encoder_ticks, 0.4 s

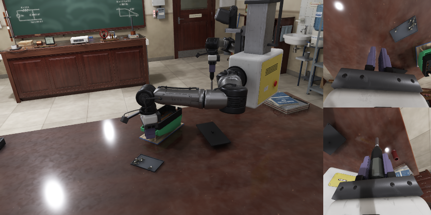R joints 99 22 -73 128 110 -100 75, 315 -38 321, 0 0 -100, 55 -83 0, 29. L joints 77 129 -76 94 98 -93 26, 84 754 265, -1 2 -100, 86 -50 -2, 12. Torso joints 261. Base. Camera -594 1327 779, 66 -63 -41, -71 -70 -6
3179,2302,1213,3508,3296,912,2906,29,2921,3519,1184,3115,3168,990,2340,12,261,0,0,2048

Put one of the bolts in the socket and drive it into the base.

3180,2303,1214,3508,3297,911,2906,0,2921,3519,1184,3116,3168,990,2341,12,261,0,0,2205
